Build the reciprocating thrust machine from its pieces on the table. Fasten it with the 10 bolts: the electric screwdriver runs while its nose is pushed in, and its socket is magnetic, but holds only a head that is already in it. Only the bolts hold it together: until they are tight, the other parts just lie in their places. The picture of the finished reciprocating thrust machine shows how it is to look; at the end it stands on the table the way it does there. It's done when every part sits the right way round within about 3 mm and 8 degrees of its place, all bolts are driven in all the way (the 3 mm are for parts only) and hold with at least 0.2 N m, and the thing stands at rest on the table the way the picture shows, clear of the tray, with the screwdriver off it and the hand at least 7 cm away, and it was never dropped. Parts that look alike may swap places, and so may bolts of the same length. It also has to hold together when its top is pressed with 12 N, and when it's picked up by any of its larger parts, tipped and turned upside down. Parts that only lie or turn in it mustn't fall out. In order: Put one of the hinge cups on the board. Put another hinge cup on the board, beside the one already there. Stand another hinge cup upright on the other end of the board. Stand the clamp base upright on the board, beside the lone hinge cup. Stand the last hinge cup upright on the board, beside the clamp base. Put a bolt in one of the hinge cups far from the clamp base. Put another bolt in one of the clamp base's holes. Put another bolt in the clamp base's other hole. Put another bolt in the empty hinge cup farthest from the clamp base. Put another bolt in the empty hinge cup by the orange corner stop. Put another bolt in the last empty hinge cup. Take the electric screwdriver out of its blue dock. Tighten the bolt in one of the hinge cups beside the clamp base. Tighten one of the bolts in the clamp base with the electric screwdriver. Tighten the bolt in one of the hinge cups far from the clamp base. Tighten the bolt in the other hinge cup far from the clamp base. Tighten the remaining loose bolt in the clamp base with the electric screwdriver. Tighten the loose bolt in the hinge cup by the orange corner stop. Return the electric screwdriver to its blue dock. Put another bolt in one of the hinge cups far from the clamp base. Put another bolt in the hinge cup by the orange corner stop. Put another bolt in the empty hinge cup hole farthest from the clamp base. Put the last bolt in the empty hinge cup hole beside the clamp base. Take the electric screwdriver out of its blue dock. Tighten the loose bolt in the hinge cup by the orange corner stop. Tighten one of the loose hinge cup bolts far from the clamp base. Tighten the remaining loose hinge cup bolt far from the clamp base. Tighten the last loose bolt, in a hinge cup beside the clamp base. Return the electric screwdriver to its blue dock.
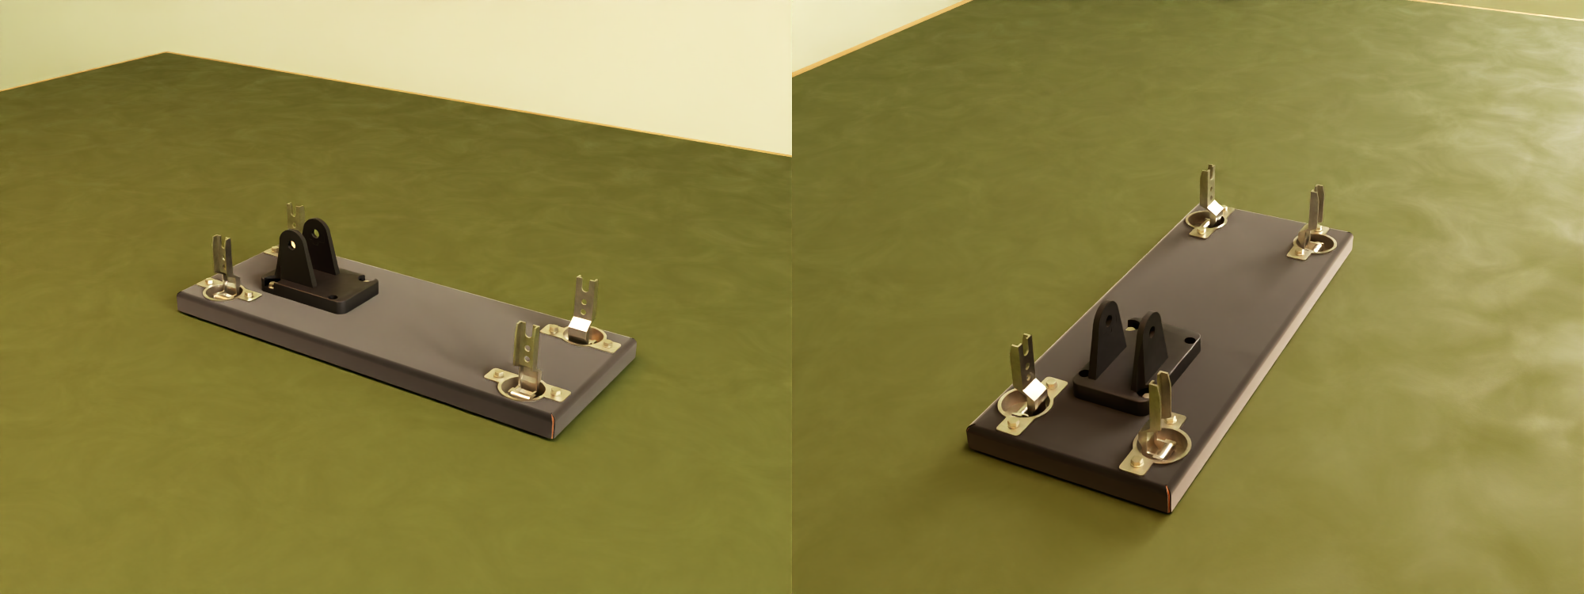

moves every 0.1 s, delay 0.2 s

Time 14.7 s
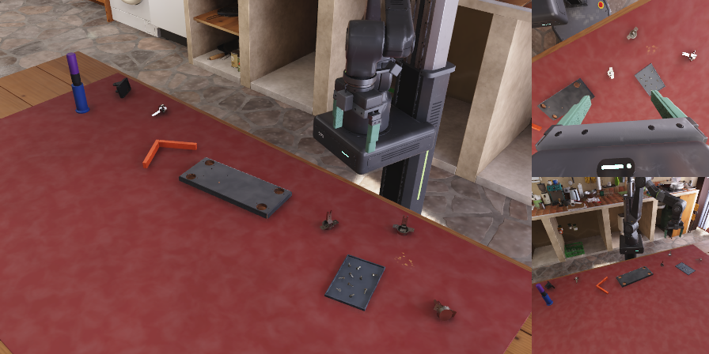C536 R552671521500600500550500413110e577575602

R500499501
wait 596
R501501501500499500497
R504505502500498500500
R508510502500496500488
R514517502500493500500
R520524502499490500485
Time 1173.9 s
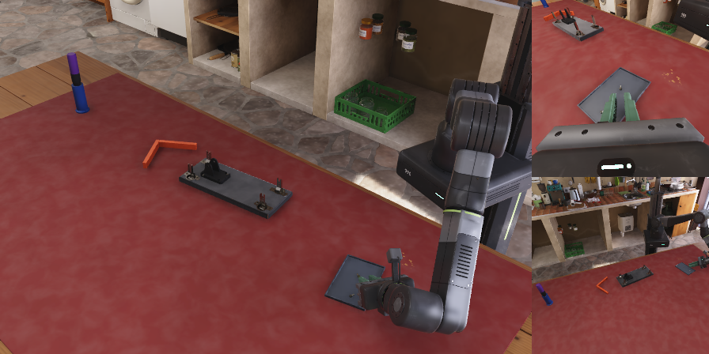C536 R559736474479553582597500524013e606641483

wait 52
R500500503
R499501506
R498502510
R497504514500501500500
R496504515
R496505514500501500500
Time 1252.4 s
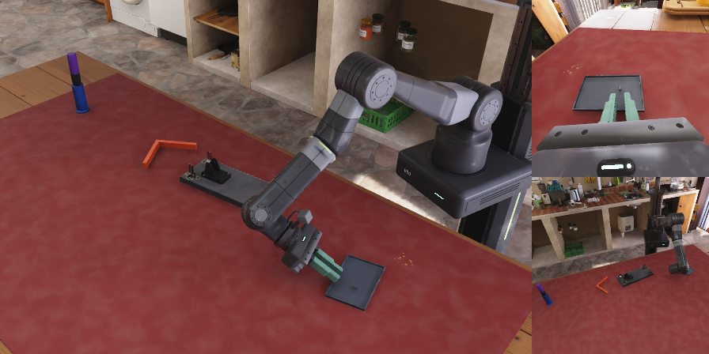C536 R546737478578553468462500408013e557635522

R513505496
R510505497
R508505498500499500500
R507504499
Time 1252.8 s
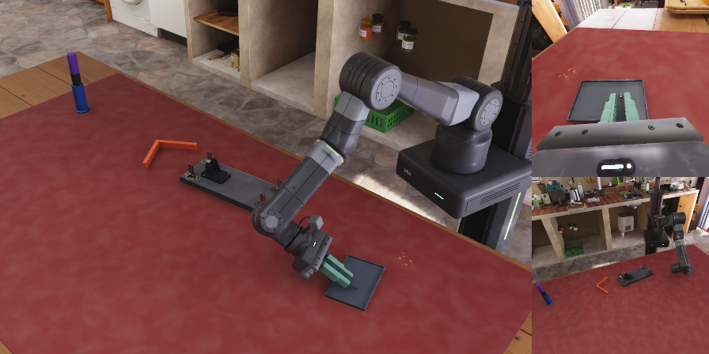C536 R551739476578553468462500408013e559634520

R506504499
R504503499
R503502499
hold
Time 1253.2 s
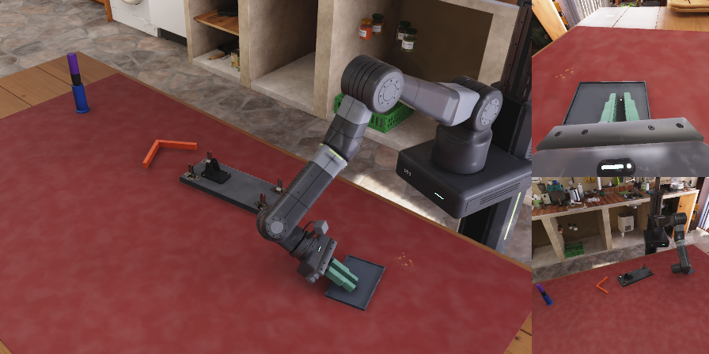C536 R553741475579553469463500407013e559635519

hold
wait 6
R500501501500500500487
hold
hold
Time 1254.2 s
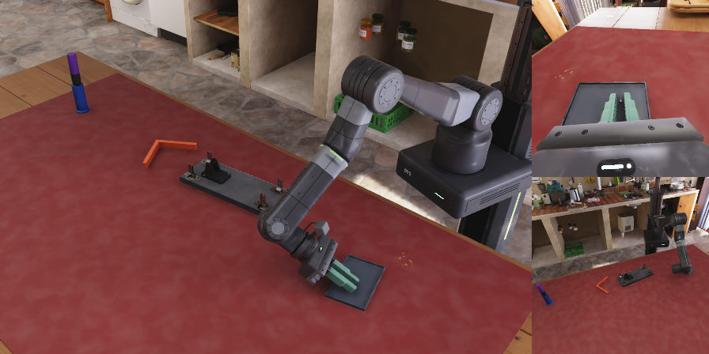C536 R554741475579553469463500407013e559636519

hold
hold
hold
R501500501
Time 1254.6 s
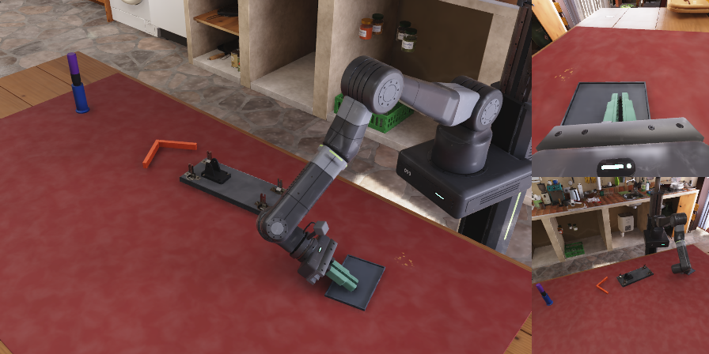C536 R553741475579553468463500407006e559636519

R500498501
R498495502
R494490504
R492487505
R493489504
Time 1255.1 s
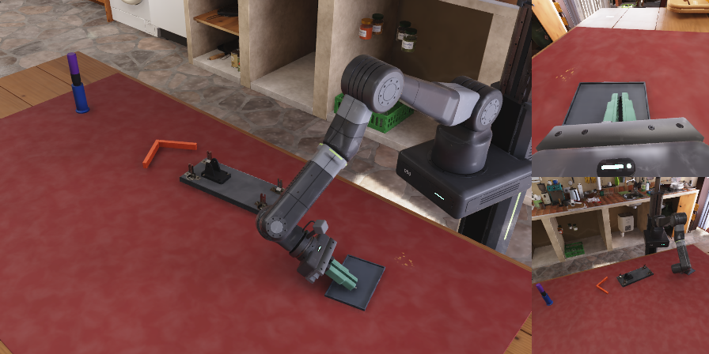C536 R552739475579553469463500407006e559634520

R495493502
R498496501
hold
hold
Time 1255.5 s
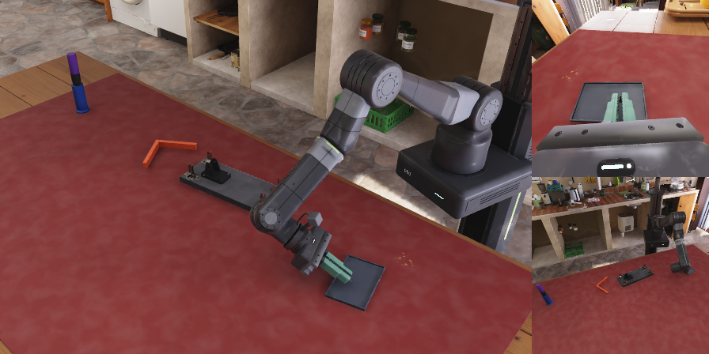C536 R550736476579553469463500407006e559633521

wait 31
R500497501
R500493501
R500487502500500501500
R499482504
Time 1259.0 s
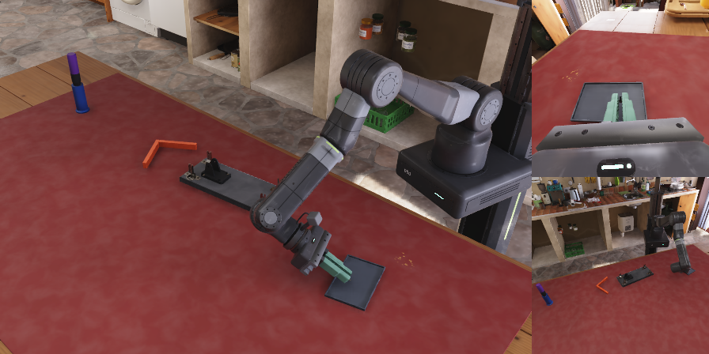C536 R550735476579553469463500407006e559633521

R494480510499500503500
R488482517499499506500
R482485525499498510500
R478491534499497512500
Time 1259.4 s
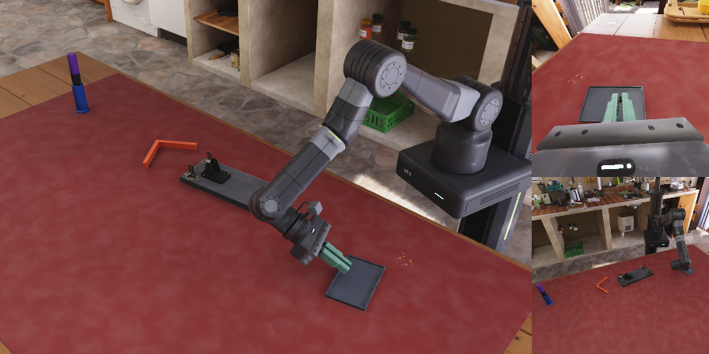C536 R548729478577555468463499407006e561627524

R474495540498497514500
R472498543498496515500
R471498543499496516500
R471498543500496516500
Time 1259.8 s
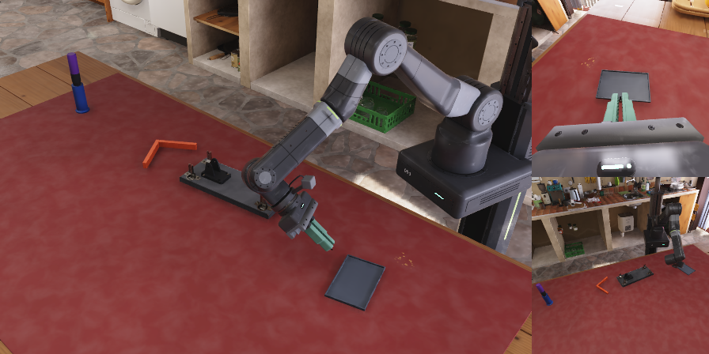C536 R539725492568567469467491406006e561618533

R471498544500495515500
R471498543500495515500
R472499543500495516500
R471499542500495516500
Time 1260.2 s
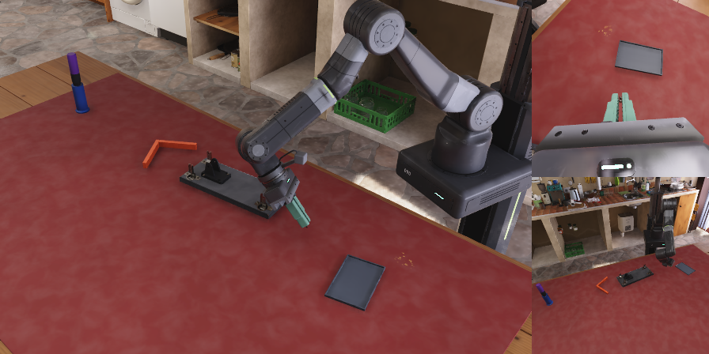C536 R525724512553580472476482404006e561612543

R470499542501495515500
R469498542501495515500
R470498542501495516500
R471498542502494516500
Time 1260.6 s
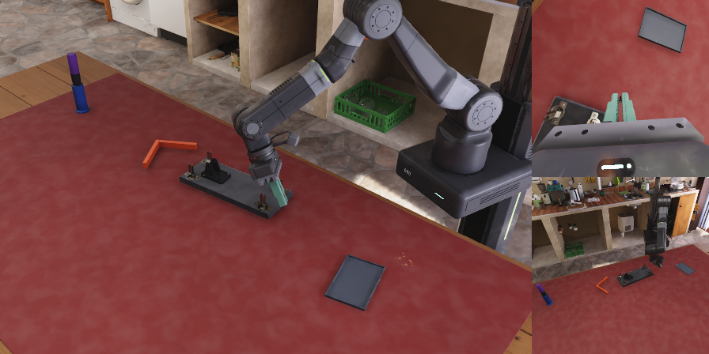C536 R511723533532592476490478403006e561607555

R470497542502494515500
R470496543502495515500
R470496543503495515500
R471496543503494515500
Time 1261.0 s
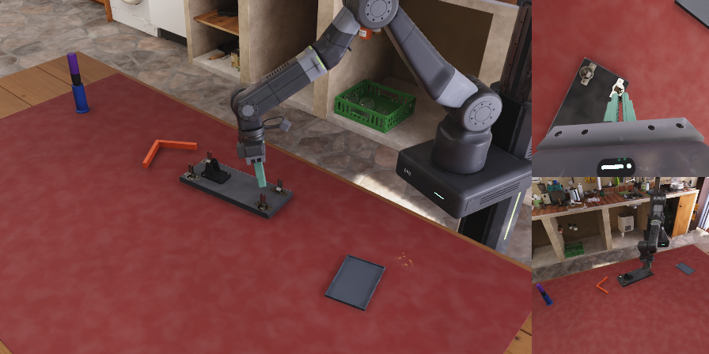C536 R499723550515597480502479402006e561605561

R470496543503494515500
R470496543504495515500
R471496542504495515500
R472497542504495515500
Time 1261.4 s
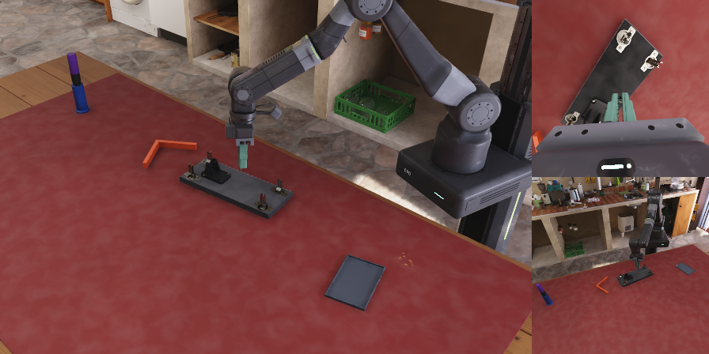C536 R485721569495599484514485402006e560604570

R474500537504495513500
R478504530503496511500
R483510521503497508500
R488515514502498505500
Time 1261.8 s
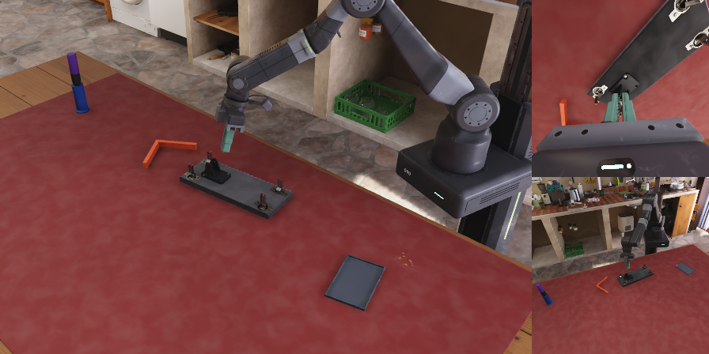C536 R473720587475596488524495403006e558606578

R493518506501499503500
R497517501
R499513499
R500508499
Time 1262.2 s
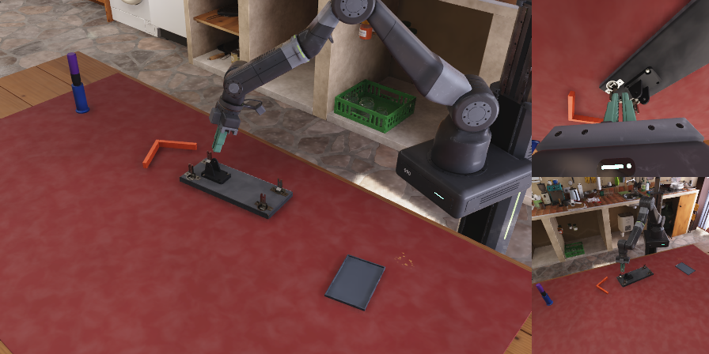C536 R466727594468594490528500404006e554611581

R501504500
hold
R500501499
R500500499
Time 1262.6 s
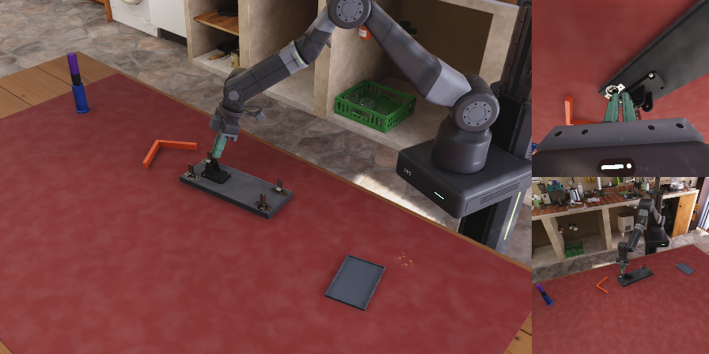C536 R466731594467594490528500404006e552614582

hold
hold
hold
hold
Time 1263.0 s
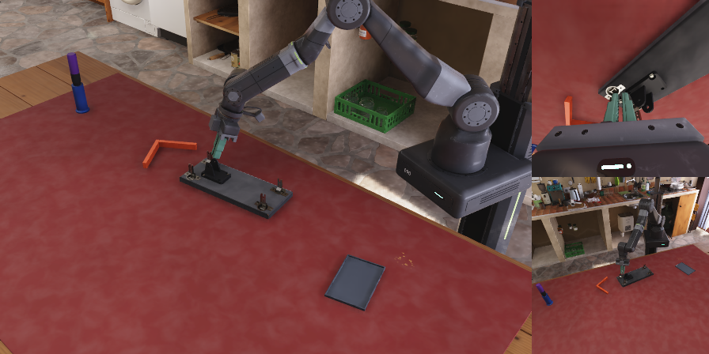C536 R466731594467594490528500404006e552614581

hold
hold
hold
hold
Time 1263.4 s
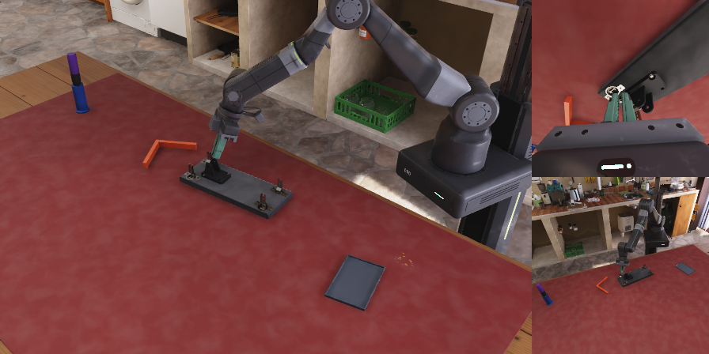C536 R466732594467594490528500404006e552614581

hold
hold
hold
hold
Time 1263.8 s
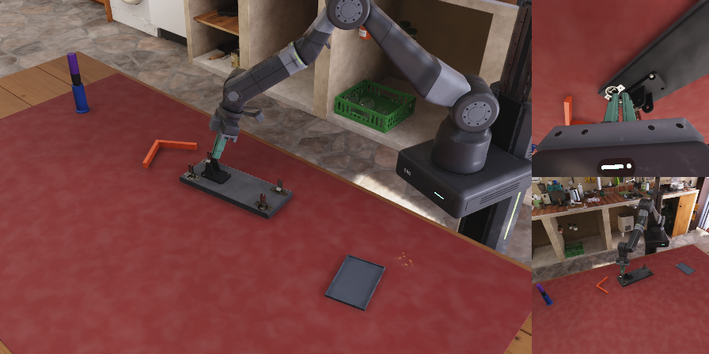C536 R466732594467594490528500404006e552614581

hold
hold
hold
hold
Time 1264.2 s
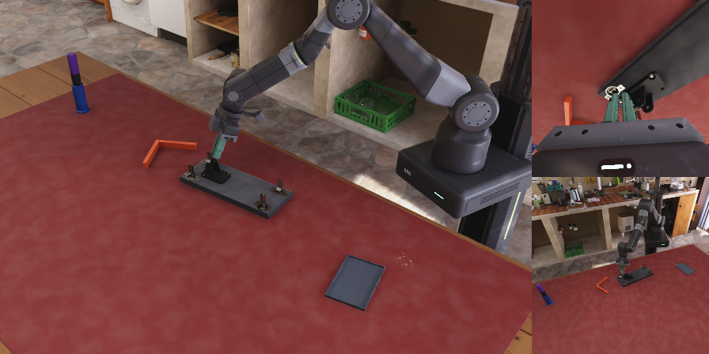C536 R466732594467594490528500404006e552614581

hold
hold
hold
hold
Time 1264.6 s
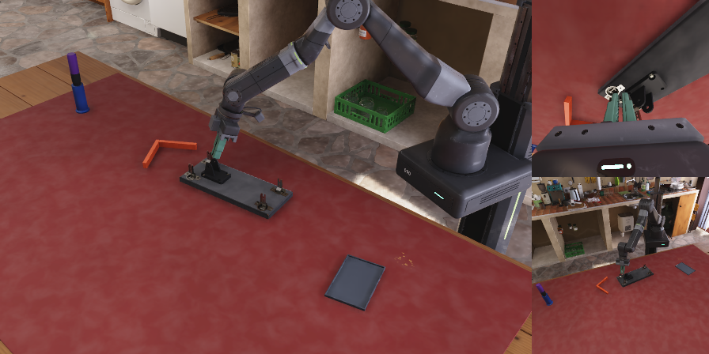C536 R466732594467594490528500404006e552614581

hold
hold
hold
hold
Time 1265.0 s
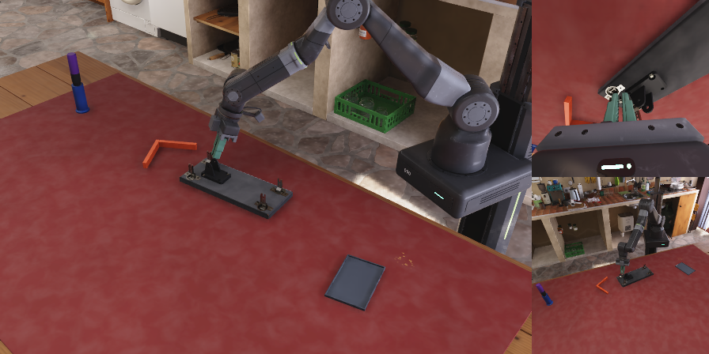C536 R466732594467594490528500404006e552614581

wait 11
R501500499500500502500
R501502499499500505500
R501504499497501508500
R501506499496501511500
R502507499497500510500
